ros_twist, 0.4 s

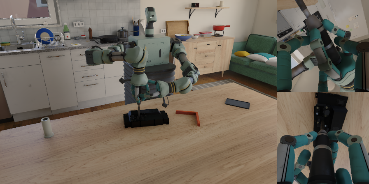R 512 -312 158, -1 1 -100, -77 63 1, 23, tips 0 -21 146, 18 9 146, -16 8 144. L 508 -300 193, -27 -96 -10, 96 -27 0, 54, tips 0 35 146, 30 -18 146, -31 -17 146. Base. Camera 1375 -708 625, -83 38 -41, 42 91 -1

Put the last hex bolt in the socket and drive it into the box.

right_twist: {linear: {x: 0.000, y: 0.000, z: 0.000}, angular: {x: 0.00, y: 0.00, z: 0.00}}
right_gripper: {position: 0.008}
right_thumb: {thumb_x: 0.000, thumb_y: 0.000, thumb_z: 0.000}
right_index: {index_x: 0.000, index_y: 0.000, index_z: 0.000}
right_middle: {middle_x: 0.000, middle_y: 0.000, middle_z: 0.000}
left_twist: {linear: {x: -0.002, y: -0.008, z: 0.001}, angular: {x: 0.00, y: 0.00, z: 0.00}}
left_gripper: {position: 0.050}
left_thumb: {thumb_x: 0.000, thumb_y: -0.010, thumb_z: -0.002}
left_index: {index_x: -0.012, index_y: 0.008, index_z: -0.004}
left_middle: {middle_x: 0.013, middle_y: 0.006, middle_z: -0.004}
cmd_vel: {linear: {x: 0.000, y: 0.000}, angular: {z: 0.000}}
